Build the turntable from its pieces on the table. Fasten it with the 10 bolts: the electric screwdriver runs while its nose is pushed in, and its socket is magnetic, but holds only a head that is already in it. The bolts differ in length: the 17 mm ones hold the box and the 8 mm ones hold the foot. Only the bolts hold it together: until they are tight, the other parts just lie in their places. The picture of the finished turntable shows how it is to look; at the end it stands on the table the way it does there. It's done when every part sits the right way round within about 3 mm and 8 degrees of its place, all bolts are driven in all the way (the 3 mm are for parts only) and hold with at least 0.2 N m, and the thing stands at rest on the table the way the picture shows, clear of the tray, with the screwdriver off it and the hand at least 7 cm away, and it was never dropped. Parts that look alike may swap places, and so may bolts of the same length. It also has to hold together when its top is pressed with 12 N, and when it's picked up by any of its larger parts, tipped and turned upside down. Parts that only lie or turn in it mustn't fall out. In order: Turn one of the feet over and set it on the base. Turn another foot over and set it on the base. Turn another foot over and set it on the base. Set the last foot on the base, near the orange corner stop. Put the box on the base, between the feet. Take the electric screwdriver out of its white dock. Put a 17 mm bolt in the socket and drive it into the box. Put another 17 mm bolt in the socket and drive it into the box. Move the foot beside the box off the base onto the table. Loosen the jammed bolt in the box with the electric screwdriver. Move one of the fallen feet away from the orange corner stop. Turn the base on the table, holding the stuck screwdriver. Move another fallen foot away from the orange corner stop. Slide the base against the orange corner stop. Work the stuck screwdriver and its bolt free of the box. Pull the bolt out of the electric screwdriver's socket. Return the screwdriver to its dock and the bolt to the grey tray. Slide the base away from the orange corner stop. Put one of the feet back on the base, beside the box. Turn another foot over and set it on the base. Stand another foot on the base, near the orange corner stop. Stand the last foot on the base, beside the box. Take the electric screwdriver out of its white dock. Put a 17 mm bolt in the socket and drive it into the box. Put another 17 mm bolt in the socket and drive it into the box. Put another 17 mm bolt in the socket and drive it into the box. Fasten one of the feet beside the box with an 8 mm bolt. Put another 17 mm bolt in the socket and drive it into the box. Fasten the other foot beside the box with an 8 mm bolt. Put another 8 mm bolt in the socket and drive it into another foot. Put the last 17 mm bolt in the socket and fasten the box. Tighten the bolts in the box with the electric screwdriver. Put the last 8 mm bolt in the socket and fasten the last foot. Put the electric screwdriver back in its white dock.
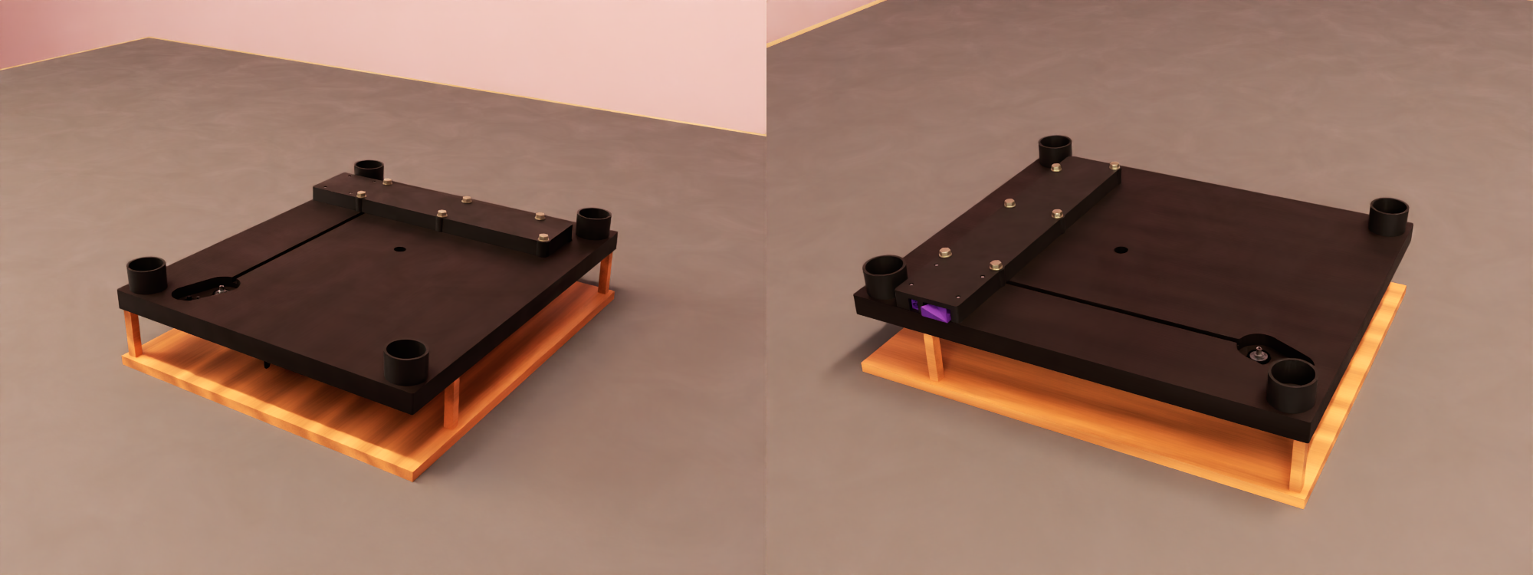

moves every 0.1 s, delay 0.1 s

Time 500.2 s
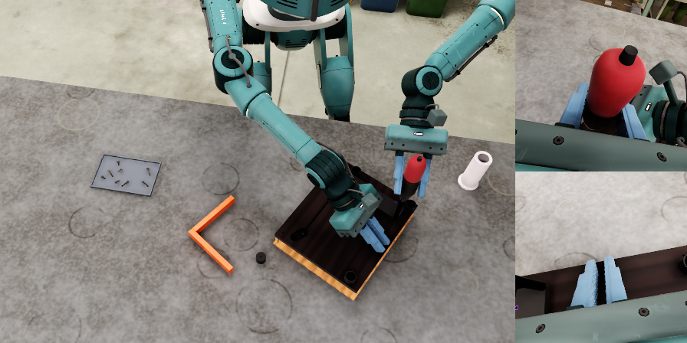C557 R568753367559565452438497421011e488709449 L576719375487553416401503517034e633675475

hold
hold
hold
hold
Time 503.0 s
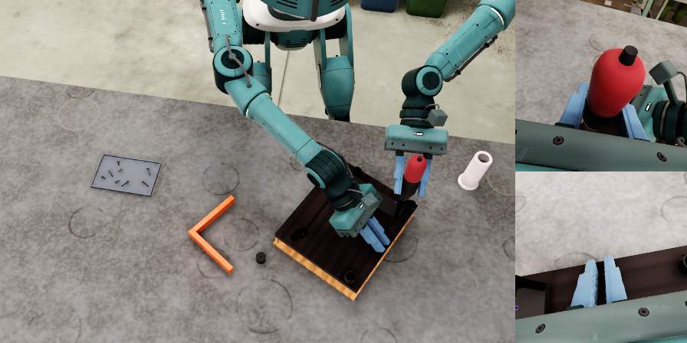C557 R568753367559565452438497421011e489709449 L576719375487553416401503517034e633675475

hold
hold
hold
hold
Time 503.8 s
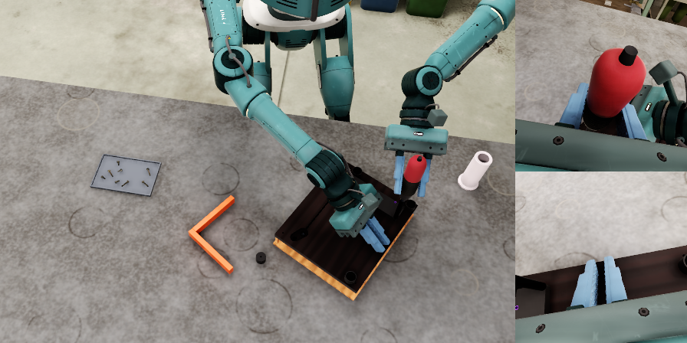C557 R568753367559565452438497421011e488709449 L576719375487552416401503517034e633675475

hold
hold
hold
hold
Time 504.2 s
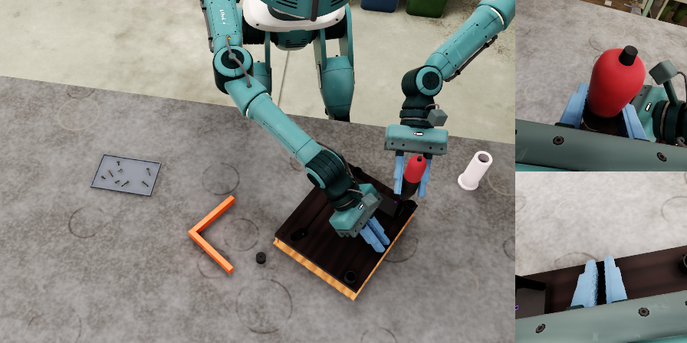C557 R568753367559565452438497421011e488709449 L576719375487552416401503517034e633675475

hold
hold
hold
hold
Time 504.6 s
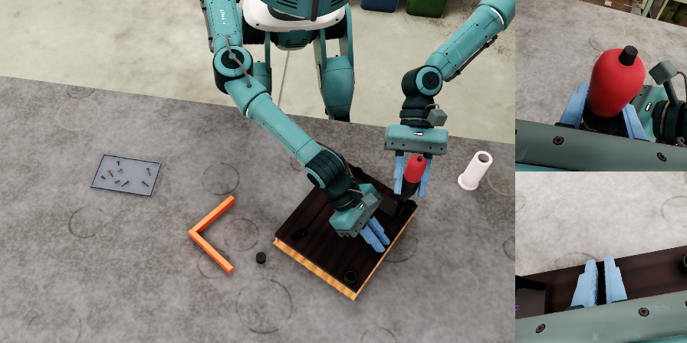C557 R568753367559565452438497421011e488709449 L576719375487553416401503517034e633675475

hold
hold
hold
hold
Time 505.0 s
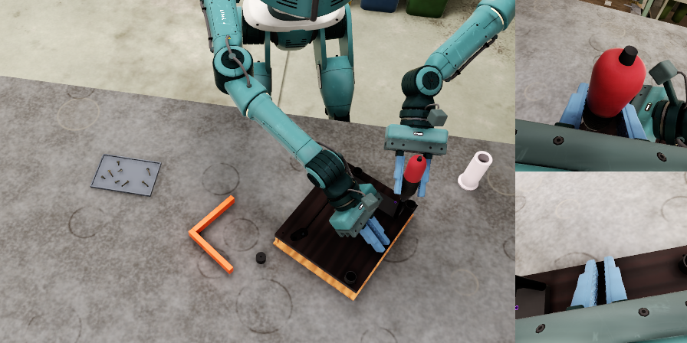C557 R568753367559565452438497421011e488709449 L576719375487553416401503517034e633675475

hold
hold
hold
hold
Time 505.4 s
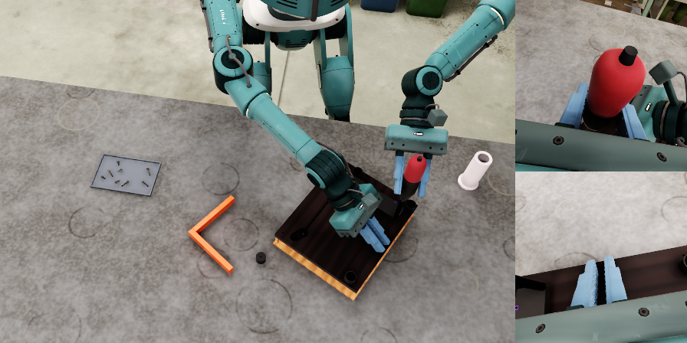C557 R568753367559565452438497421011e488709449 L576719375487553416401503517034e633675475

hold
hold
hold
hold
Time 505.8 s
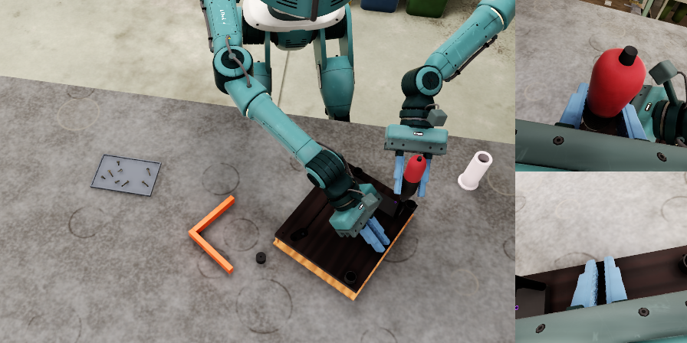C557 R568753367559565452438497421011e488709449 L576719375487553416401503517034e633675475

hold
hold
hold
hold
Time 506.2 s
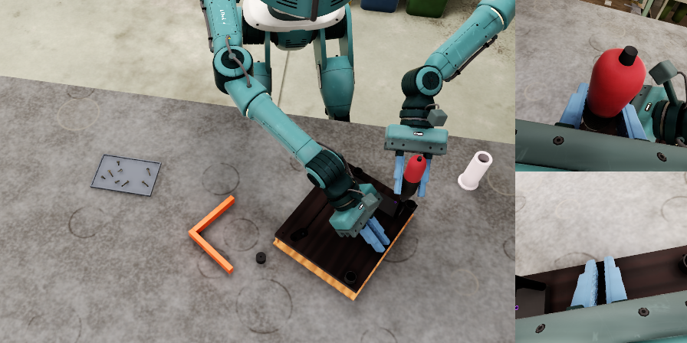C557 R568753367559565452438497421011e488709449 L576719375487553416401503517034e633675475

hold
hold
hold
hold
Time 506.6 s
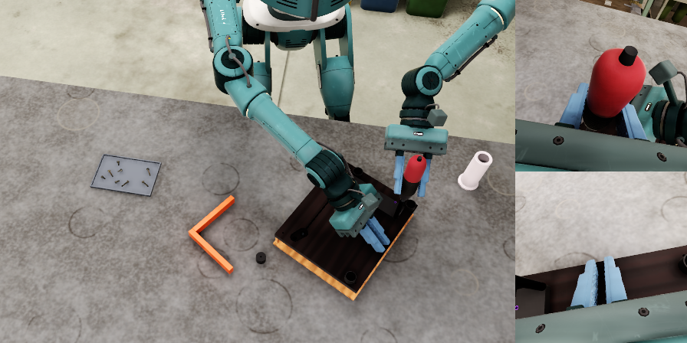C557 R568753367559565452438497421011e488709449 L576719375487553416401503517034e633675475

hold
hold
hold
hold
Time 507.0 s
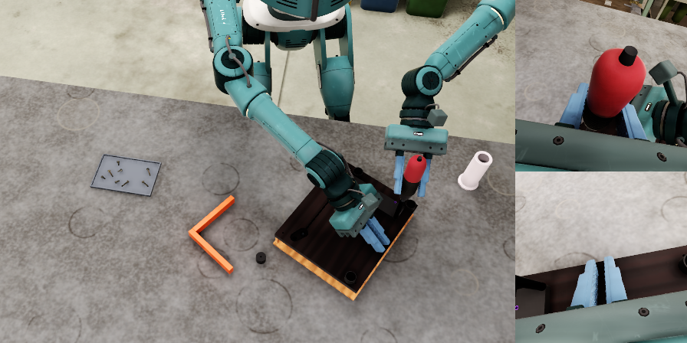C557 R568753367559565452438497421011e488709449 L576719375487553416401503517034e633675475

hold
hold
hold
hold
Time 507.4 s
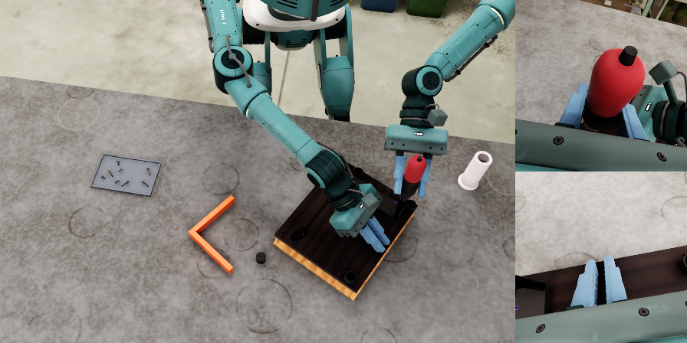C557 R568753367559565452438497421011e488709449 L576719375487553416401503517034e633675475

hold
hold
hold
hold
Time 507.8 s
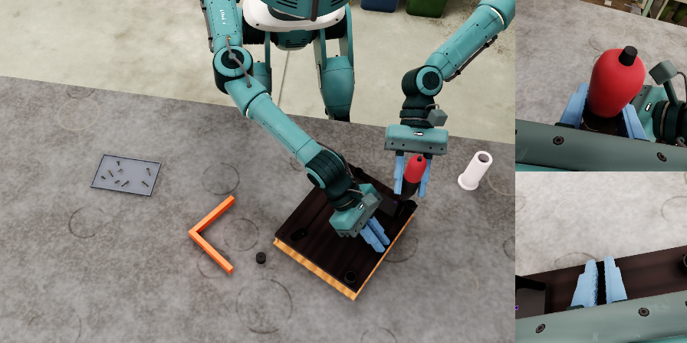C557 R568753367559565452438497421011e488709449 L576719375487553416401503517034e633675475

hold
hold
hold
hold
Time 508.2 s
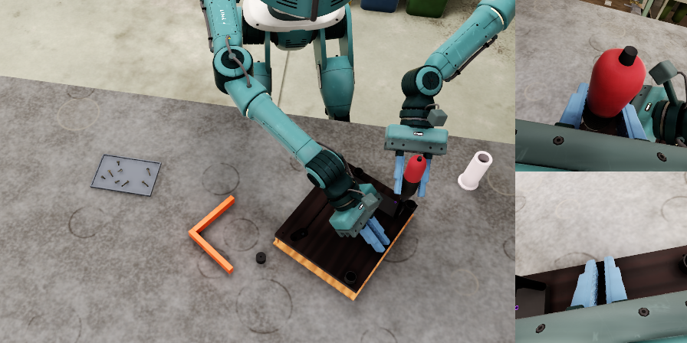C557 R568753367559565452438497421011e488709449 L576719375487552416401503517034e633675475

hold
hold
hold
hold
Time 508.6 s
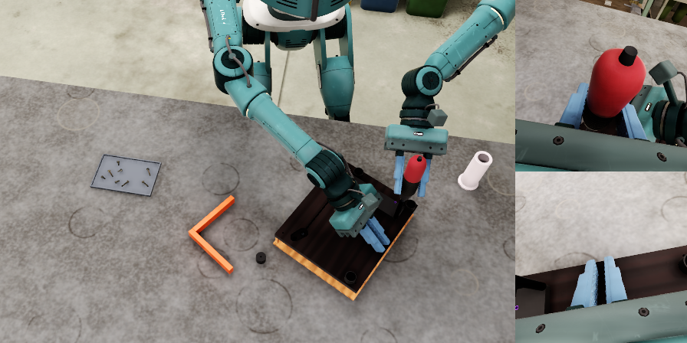C557 R568753367559565452438497421011e488709449 L576719375487552416401503517034e633675475

hold
hold
hold
hold
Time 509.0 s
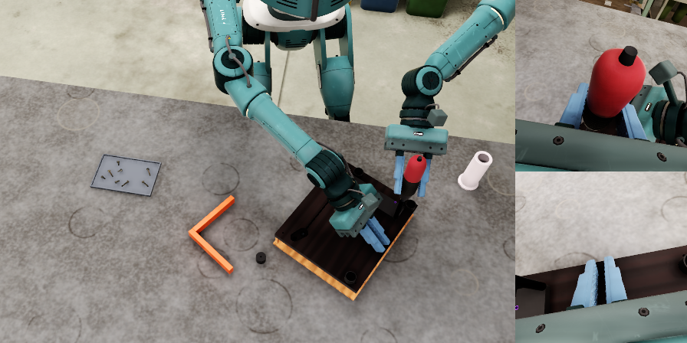C557 R568753367559565452438497421011e488709449 L576719375487552416401503517034e633675475

hold
hold
hold
hold
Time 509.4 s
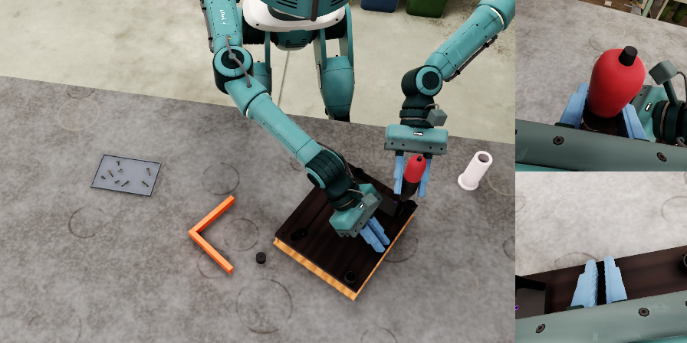C557 R568753367559565452438497421011e488709449 L576719375487552416401503517034e633675475

hold
hold
hold
hold
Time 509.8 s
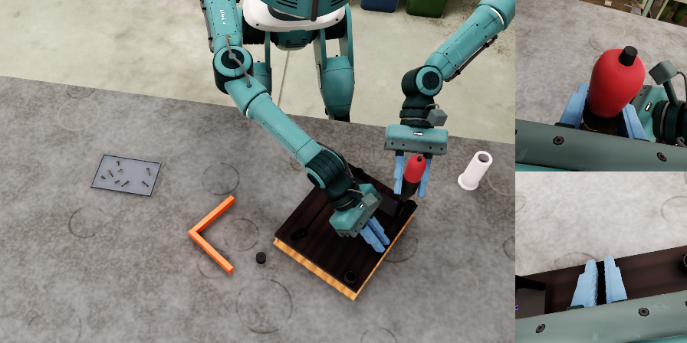C557 R568753367559565452438497421011e488709449 L576719375487552416401503517034e633675475

hold
hold
hold
hold
